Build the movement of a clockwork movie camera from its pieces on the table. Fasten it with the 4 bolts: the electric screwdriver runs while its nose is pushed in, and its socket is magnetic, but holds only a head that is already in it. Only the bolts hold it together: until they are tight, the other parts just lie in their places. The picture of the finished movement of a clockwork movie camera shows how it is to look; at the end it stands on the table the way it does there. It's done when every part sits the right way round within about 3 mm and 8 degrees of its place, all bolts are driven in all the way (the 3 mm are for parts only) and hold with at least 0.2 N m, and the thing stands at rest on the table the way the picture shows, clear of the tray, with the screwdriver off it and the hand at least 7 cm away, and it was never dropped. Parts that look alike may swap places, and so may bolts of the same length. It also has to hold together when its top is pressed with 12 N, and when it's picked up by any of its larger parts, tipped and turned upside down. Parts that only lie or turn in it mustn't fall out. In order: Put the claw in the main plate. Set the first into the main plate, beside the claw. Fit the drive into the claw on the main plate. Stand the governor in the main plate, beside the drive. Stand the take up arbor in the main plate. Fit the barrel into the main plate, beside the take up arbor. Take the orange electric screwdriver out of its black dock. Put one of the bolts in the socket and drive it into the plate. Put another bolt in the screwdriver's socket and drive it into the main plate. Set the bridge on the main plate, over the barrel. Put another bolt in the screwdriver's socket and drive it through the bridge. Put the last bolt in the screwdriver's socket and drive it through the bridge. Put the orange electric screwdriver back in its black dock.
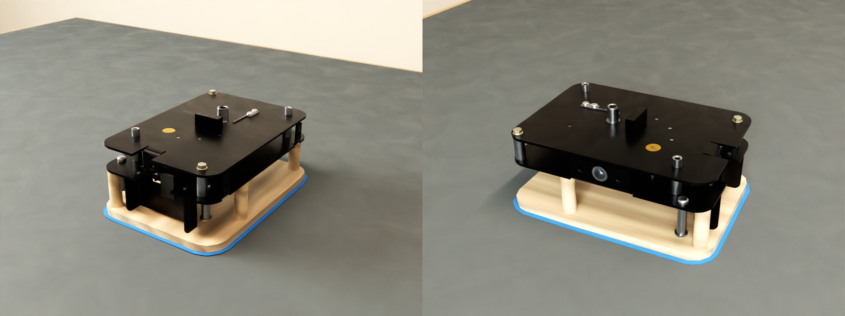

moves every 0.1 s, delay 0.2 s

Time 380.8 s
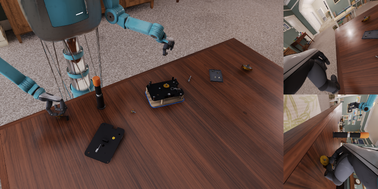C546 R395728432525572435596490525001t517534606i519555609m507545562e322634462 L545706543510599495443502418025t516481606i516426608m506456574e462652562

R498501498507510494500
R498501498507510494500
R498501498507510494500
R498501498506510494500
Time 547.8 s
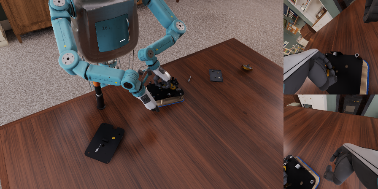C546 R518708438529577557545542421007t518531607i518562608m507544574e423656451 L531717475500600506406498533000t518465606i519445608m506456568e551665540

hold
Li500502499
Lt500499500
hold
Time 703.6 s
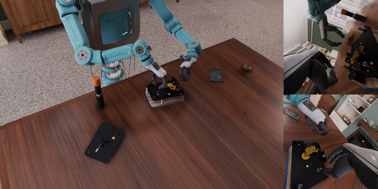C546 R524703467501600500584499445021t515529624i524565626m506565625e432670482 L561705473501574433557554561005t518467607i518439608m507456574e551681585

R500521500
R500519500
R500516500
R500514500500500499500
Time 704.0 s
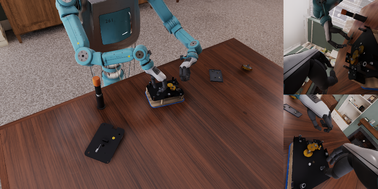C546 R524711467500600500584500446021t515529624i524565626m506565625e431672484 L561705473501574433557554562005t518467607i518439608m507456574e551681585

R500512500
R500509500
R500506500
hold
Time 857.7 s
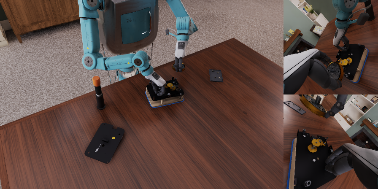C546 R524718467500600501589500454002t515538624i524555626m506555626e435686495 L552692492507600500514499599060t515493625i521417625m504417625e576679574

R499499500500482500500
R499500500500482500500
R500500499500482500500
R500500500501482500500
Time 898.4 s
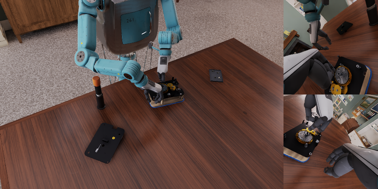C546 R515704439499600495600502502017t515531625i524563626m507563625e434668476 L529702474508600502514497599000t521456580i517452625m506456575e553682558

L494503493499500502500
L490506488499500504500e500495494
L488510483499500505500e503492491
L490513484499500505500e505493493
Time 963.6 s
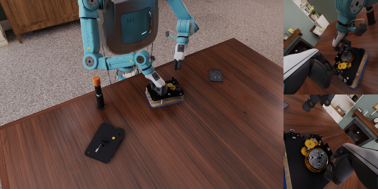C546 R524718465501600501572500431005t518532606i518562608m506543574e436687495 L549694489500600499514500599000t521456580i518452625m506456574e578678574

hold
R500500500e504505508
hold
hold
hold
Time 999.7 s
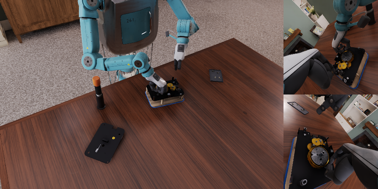C546 R525718465500600500589500454000t518535606i519554608m507544566e435686494 L549694489500600500514500599000t521456580i518452625m506456574e578678573

Rt500498500m499500505
Rm499499505
Rt500501500m500499505
Rm500500502
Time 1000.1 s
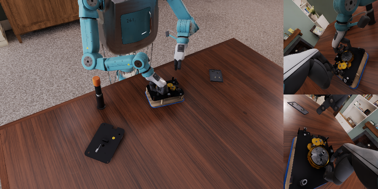C546 R525718465500600500589500454007t518531606i518562608m506544571e435686494 L549694489500600499514500599000t521456580i518452625m506456574e578678573

Rm500500502
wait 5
R501499500
R501495500
R500490500
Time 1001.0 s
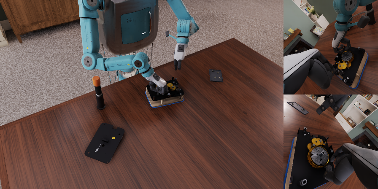C546 R525718465500600500589500454006t518531606i518562608m506543574e435686494 L549694489500600500514500599000t521456580i518452625m506456574e578678573

R499486500
R500483500
R500480500
R500480500
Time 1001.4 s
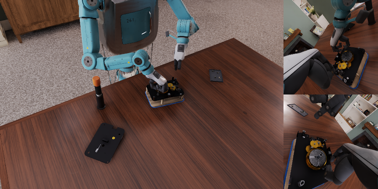C546 R525712465500600500589500454006t518531606i518562608m506543574e436685493 L549694489500600499514500599000t521456580i518452625m506456574e578678573

R500486499
R500491499
hold
hold
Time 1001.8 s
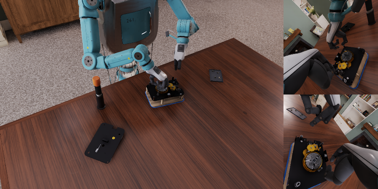C546 R525706465500600500589500454006t518531606i518562608m506543574e437683490 L549694489500600499514500599000t521456580i518452625m506456574e578678573

hold
hold
Re502503504
hold
hold
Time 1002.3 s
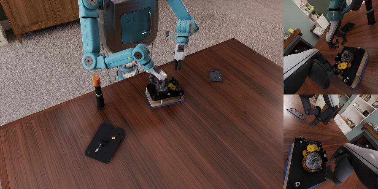C546 R525706465500600500589500454006t518531606i518562608m506543574e438684491 L549694489500600500514500599000t521456580i518452625m506456574e578678573

R500500500
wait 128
Lt500500501i499498500
Lt500499511i499486503m500500508
Lt498512534i499470505m499492529
Lt494539543i501455503m498465547
Lt495551532i503453497m498440541
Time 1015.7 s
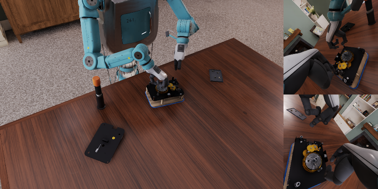C546 R525706465500600500589500454006t518531606i518562608m506543574e438684491 L549694489500600499514500599000t521456586i517448626m506457578e578678573

Lt497544513i503471497m499445523
Lt499526500i503482496
Lt500511498m500488500
hold
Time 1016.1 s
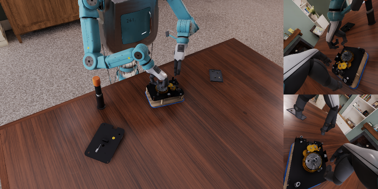C546 R525706465500600500589500454006t518531606i518562608m506543574e438684491 L549694489500600500514500599089t515505625i519402626m504400626e578678573

Li501498499
Lt500501500
hold
hold
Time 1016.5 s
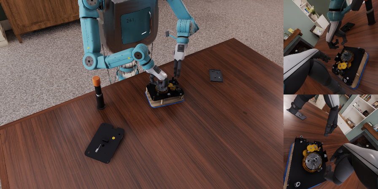C546 R525706465500600500589500454006t518531606i518562608m506543574e438684491 L549694489500600499514500599096t515512623i521396625m504394626e578678573

Lt500497501i500499500m500502500
R496499497500501499500 L496498500499502498500t500491502i500505500m500507500
R490498494499503499500 L492496500497504496500t500487502i500509500m500511500
R481495490498505498500 L487492499495507493500t500492501i500506500m500511500
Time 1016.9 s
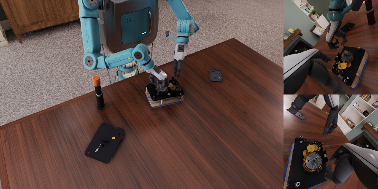C546 R524706465501600500589499454006t518531606i518562608m506543574e437684491 L549694489501600499515501599096t515509624i521399626m504396626e578678573

R474493486498506497500 L483490498493509491500i500502499m500504499
R466492482498508497500 L480489498492511489500t500499499i500501499m500504499
R461492480497510497500 L480489498491511489500i500502500m500502500
R460493479497510497500 L480489498491511489500t500501500m500501500
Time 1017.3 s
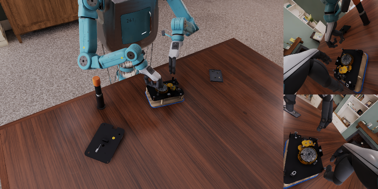C546 R513703459504600497584495446006t518531606i518562608m506543574e427684492 L542690488513598488528508596079t515501625i521406625m504406625e578677571

R460494478497509497500 L480489498491511489500t500493501i500506501m500503501
R460493478497510496500 L480489497492511489500t500499500i501500500m500501500
R460492479496510496500 L480489497492511489500i500499500
R461492479496510497500 L480488498491511489500
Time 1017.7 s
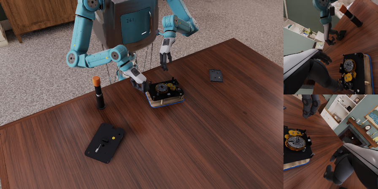C546 R496700449509599491574487434006t518531606i518562608m506543574e412682494 L534685487526592472545514588072t515497625i521411626m504409626e576676568

R461492479497510497500 L481489498491511489500m500499500
R462492479497510497500 L481490498492511489500
R463493480497510497500 L481491499492511489500
R467493482497508497500 L481490499491511489500
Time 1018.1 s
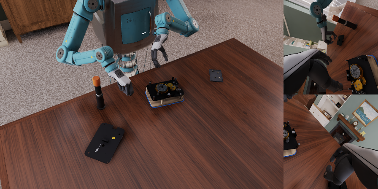C546 R479696440512598484563480425006t518531606i518562608m506543574e399679499 L526680485535583456562515577076t515499624i521408626m504408625e575675565

R473494485497507498500 L481490498492511489500
R481495489498505499500 L481490498492511489500
R487497494499504499500 L481489498492511489500
R493499497 L481489498491511489500
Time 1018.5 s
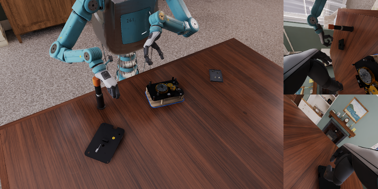C546 R468693433514597480554475420006t518531606i518562608m506543574e392676502 L518675484539569440576512564076t515499624i521408626m504408625e574673561

L481490498491512489500
L482490498492512489500
L483490497492511489500
L483490497491511489500
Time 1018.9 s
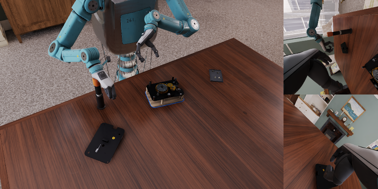C546 R466693432514597479552475419006t518531606i518562608m506543574e391676503 L509670483538554425587506549076t515499624i521408626m504408625e574670557

L482491498492511489500
L482491498492511489500
L482491497492511489500
L483491497492511490500
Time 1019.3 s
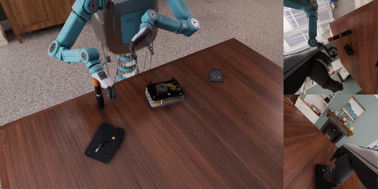C546 R466693432514597479552475419006t518531606i518562608m506543574e391676503 L502665481533538413594496534076t515499624i521408626m504408625e573666552

L485492497492510490500
L489494498494508492500
L492496499496506495500
L496497499
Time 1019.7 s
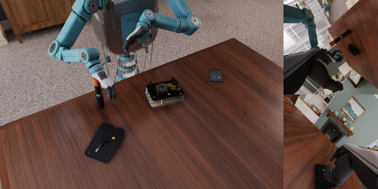C546 R466693432514597479552475419006t518531606i518562608m506543574e391676503 L495661480524523406597485521076t515499624i521408626m504408625e573661549

hold
L500500500500500500500
hold
hold
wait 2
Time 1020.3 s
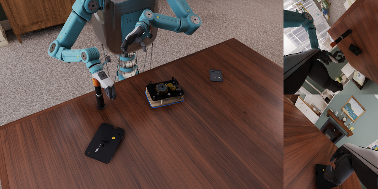C546 R466693432514597479552475419006t518531606i518562608m506543574e391676503 L494660480522521405597483519076t515499624i521408626m504408625e573660548

B498495500
B495484500
B491470500
B488458500
B486450500
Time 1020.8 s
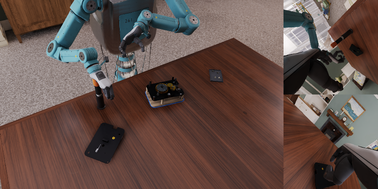C546 R459693430514597479552475419006t518531606i518562608m506543574e384676501 L487660478522521405597484519076t515499624i521408626m504408625e566660546

B484446500
B483444500
B484446501
B486451501
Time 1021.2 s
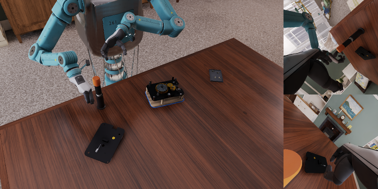C546 R435693423514597479552475419006t518531606i518562608m506543574e360676494 L463660471522521405597483519076t515499624i521408626m504408625e542660539

B488460500
B491471500
B495483500
hold
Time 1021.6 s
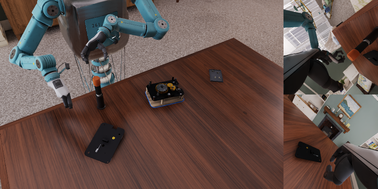C546 R416693417515597479552474419006t518531606i518562608m506543574e341676488 L444660465522521405597483519076t515499624i521408626m504408625e524660534

hold
hold
hold
hold
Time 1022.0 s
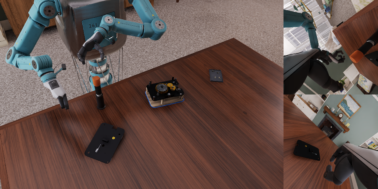C546 R416693417514597479553475419006t518531606i518562608m506543574e340676488 L444660465522521405597483519076t515499624i521408626m504408625e522660533

hold
hold
hold
hold
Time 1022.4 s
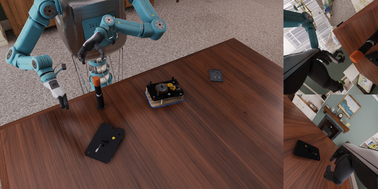C546 R415693417514597479553475419006t518531606i518562608m506543574e340676488 L443660465522521405597483519076t515499624i521408626m504408625e522660533

hold
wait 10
L500503500
L500510500
L500518500500500501500
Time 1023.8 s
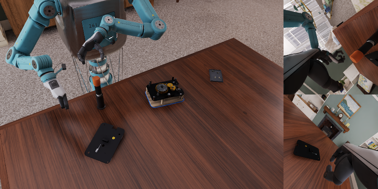C546 R415693417514597479552475419006t518531606i518562608m506543574e340676488 L443661465522521405597483519076t515499624i521408626m504408625e522661533

L501527500
L501534500499500501500
L500539499
L500540499
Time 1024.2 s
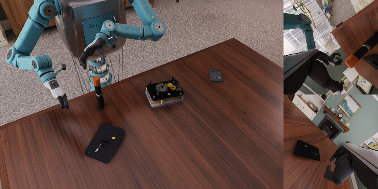C546 R415693417514597479552475419006t518531606i518562608m506543574e340676488 L443672464522521405597485519076t515499624i521408626m504408625e522668539

L501537500501500499500
L500531501
L500523501500501499500
L500514500500501499500
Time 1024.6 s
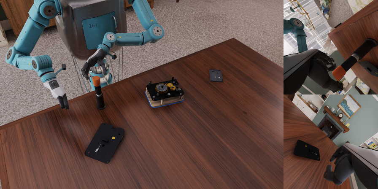C546 R415693417514597479552475419006t518531606i518562608m506543574e340676488 L443688464522521405597484519076t515499624i521408626m504408625e520675546

L500506500
hold
hold
hold
